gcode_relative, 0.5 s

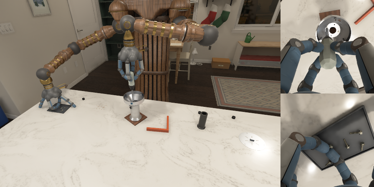R 609 -643 763, 0 0 -100, 99 15 0, 0, tips 0 -8 162, 135 0 166, 0 9 162, -137 0 165. L 622 -29 1057, 3 -2 -100, 0 100 -2, 27, tips 0 23 177, 22 -2 176, -4 -24 177, -25 3 177. Base. Camera 1384 189 1434, -83 -18 -53, -19 98 -5

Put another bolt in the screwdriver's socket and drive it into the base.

T1 G91 G1 X-0.8 Y-1.0 Z3.7
T1 M100 (thumb) 0.0 -1.0 1.1
T1 M100 (index) -7.9 0.0 4.5
T1 M100 (middle) 0.0 1.9 1.3
T1 M100 (ring) 7.2 0.0 4.0
T2 G91 G1 X0.0 Y0.0 Z0.0 A0.0 B0.0 C0.0 S11.8
